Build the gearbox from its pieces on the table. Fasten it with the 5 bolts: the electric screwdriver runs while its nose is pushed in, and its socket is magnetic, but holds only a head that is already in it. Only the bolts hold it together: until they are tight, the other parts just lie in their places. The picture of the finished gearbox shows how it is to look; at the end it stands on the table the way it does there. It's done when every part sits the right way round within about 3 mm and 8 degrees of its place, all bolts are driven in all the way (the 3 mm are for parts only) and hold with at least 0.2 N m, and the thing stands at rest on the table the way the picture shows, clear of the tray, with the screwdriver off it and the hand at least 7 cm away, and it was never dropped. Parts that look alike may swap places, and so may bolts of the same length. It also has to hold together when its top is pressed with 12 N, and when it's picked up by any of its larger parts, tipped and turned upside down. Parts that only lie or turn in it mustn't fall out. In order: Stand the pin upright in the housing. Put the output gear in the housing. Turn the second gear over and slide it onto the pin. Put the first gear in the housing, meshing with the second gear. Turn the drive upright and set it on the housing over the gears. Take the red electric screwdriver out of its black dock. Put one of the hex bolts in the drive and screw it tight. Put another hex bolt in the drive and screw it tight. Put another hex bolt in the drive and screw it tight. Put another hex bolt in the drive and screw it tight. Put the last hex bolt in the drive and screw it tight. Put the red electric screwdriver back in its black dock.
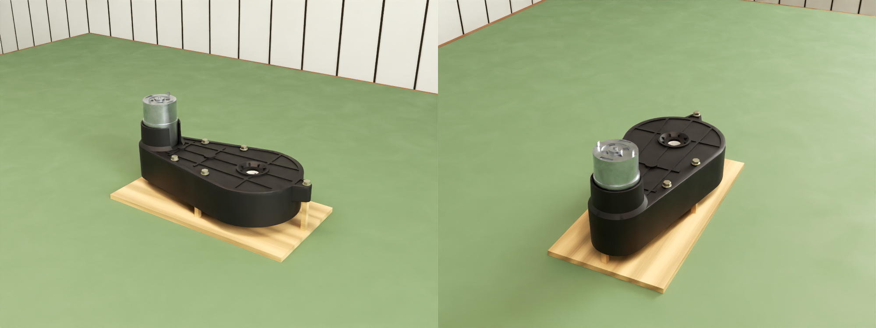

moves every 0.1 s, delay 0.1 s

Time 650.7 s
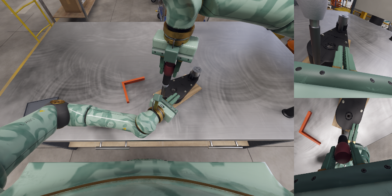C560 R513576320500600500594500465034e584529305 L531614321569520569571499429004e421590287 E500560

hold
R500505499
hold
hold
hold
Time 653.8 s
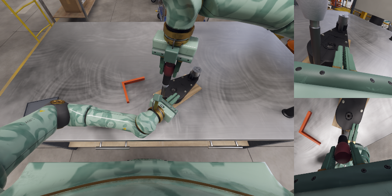C560 R513577320500600500594500465034e584529305 L531614321569520569571499429004e421590287 E500560

R501502500
R500498500
R500494500
R500489499
R500481499
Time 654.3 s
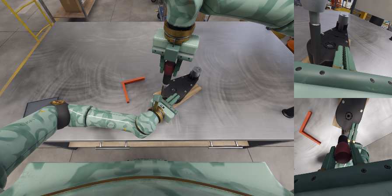C560 R513575320499600499594500466034e584528305 L531615321569520569571499429004e421590287 E500560

R499477499 L500501498
R499476499 L500499498
R500477500 L500496499
R501481500 L498491498
R500487499 L496488495
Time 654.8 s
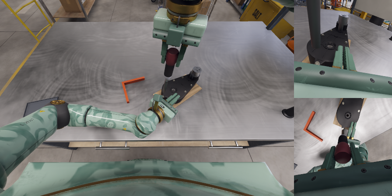C560 R513563320500600499594500466034e583521304 L531614321569520569571499429004e421590287 E500560

L492487492
R500498499 L489488488
L486488486
L486490485
L489492488
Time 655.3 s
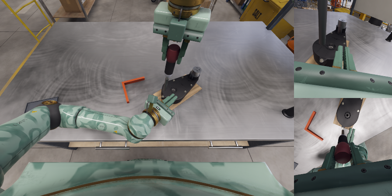C560 R513561320500600499594500465034e583519304 L525607315569521569571499429004e415589286 E500560

L493494492
L497497496
hold
hold
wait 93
B500498500
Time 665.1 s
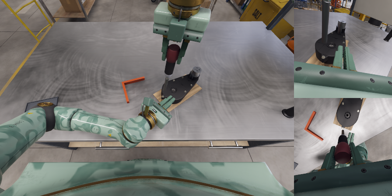C560 R513561320500600499594500465034e583519304 L522605312569520569571499429004e412590285 E500560

B500492500
B500484500
B500476500
B500468500
B500460500
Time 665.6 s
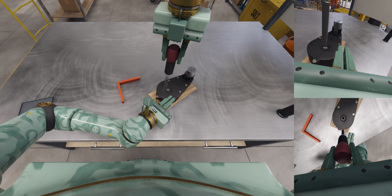C560 R513561320500600499594500465034e581519304 L522605312570520569571499429004e411589285 E500560

B499454500
B499449500
B500445500
B500443500
B499441500
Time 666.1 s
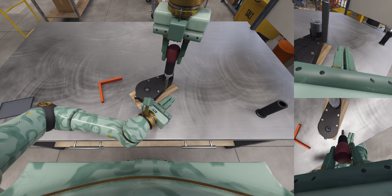C560 R513561320500600499594500465034e580519304 L522605312569520569571499429004e409589285 E500560

B499441500
B500442500
B500445500
B500449500
B500453500
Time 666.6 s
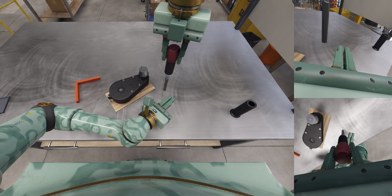C560 R513561320499600499594500465034e580519304 L522605312569521569571499429004e409589284 E500560

B499459500
B499467500
B500474500
B500482500
B500491500
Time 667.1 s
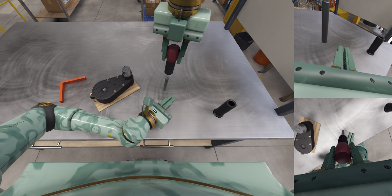C560 R513561320499600499594500465034e582519304 L522605312569521569571499429004e411590285 E500560

hold
L498499499
hold
hold
hold
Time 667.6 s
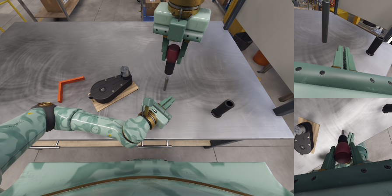C560 R513561320500600499594500465034e583519304 L522605312569520569571499429004e412589285 E500560

hold
hold
hold
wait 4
R506499498500498500500
R514498496500496500500
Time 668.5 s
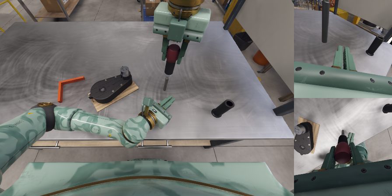C560 R513561320500600499594500465034e583519304 L522605312569520569571499429004e412589285 E500560

R524498495500493500500
R532498493500491500500
R539497490500488500500
R545496489500486500500
R550497488500486499500
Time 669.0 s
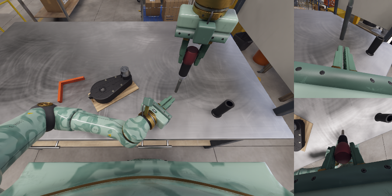C560 R527561317499600499598501480034e597519297 L522605312570521569571499429004e412589285 E500560

R552497487500486499500
R551496488499485500500
R550496489499485500500
R549496490500485499500
R548495489500485499500
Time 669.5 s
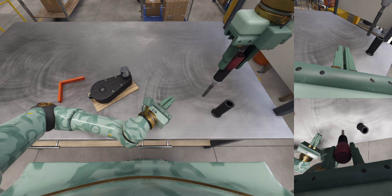C560 R555560310499600499600501508034e618520277 L522605312570520569570499429004e412589285 E500560

R543495490500487500500
R538497491500489500500
R530497493500491499500
R522497495500493499500
R512498497
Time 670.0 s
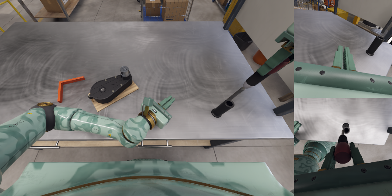C560 R577558305499600499595501531034e628523258 L522605312570521569571499429004e412589285 E500560

hold
hold
hold
hold
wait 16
R500501499
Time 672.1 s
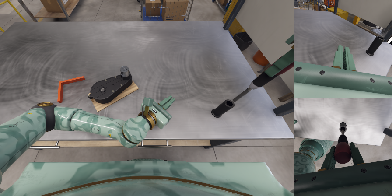C560 R581558305500600499594500534034e629524255 L522605312569520569571499429004e412590285 E500560

R500503499
R500507500
R500511500
R500516499
R500520498
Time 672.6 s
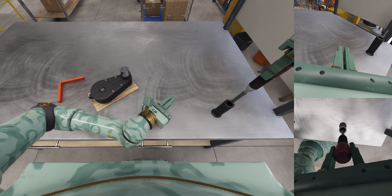C560 R581563305500600499594500534034e630525255 L522605312569521569571499429004e412590285 E500560

R500524499
R500527500
R500527499
R499526499
R499523499
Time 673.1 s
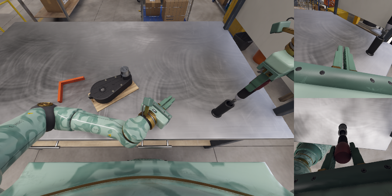C560 R581578305500600499594500534034e631530253 L522605312569521569571499429004e412589285 E500560

R500519499
R500515499
R500512499
R500508500
R500505500
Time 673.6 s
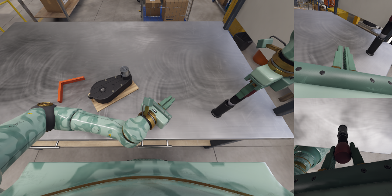C560 R581588305500600499594500534034e631533253 L522605312569521569571499429004e412590285 E500560

R500504500
R499503500
hold
hold
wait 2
R500499499500500500522 L500499499500500500540
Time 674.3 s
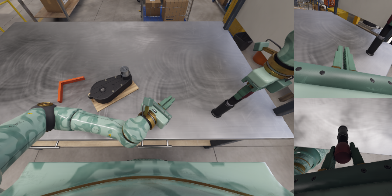C560 R581590305500600499594500534034e631533253 L522605312569520569571499429004e412590285 E500560

L500499499500500500540
L500500500500500500540
R500500500 L500500500500500500516
hold
hold
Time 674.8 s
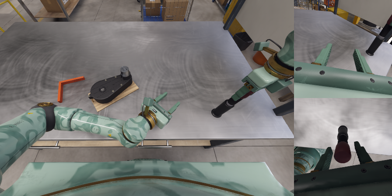C560 R581590305500600499594500534056e631533253 L522605312569521569571499429055e412590285 E500560

hold
R500496499
R500492500
R500487500
R499483500
R499479500
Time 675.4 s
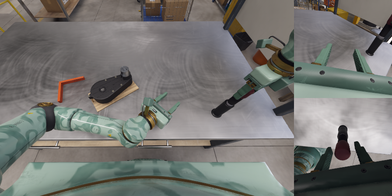C560 R581587305500600499594500534056e631533253 L522605312569521569571499429055e412590285 E500560

R500476500
R500476500
R500479500
R500483500
R500487499
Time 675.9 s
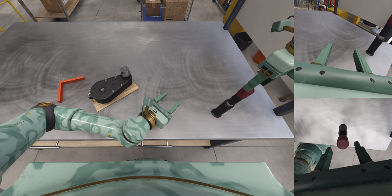C560 R581575305500600499594500533056e631530254 L522605312569521569571499429055e412590285 E500560

R500492499
hold
hold
hold
hold
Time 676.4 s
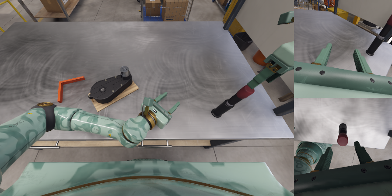C560 R581571305500600499594500534056e630529254 L522605312569521569571499429055e412590285 E500560

hold
hold
hold
hold
hold
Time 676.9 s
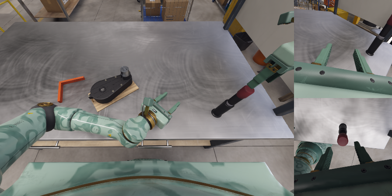C560 R581571305500600499594500534056e630529254 L522605312569521569571499429055e412590285 E500560

done
